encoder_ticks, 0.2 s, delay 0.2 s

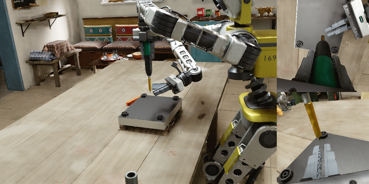R joints 83 26 -127 133 -18 -85 -68, 399 -13 151, 87 41 -29, 42 -91 -1, 7. L joints 115 12 -93 84 -66 95 -34, 424 1 328, 0 0 -100, -96 28 0, 31. Torso joints 386. Base. Camera 217 1303 647, 19 -92 -34, -98 -17 -7
2990,2343,608,3566,1845,1080,1279,7,3358,2189,990,3002,1299,3130,1659,31,386,0,0,2048

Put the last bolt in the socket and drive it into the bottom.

3099,2466,652,3573,2068,1226,1279,9,3307,2223,958,2924,1244,3122,1539,0,388,0,0,2048
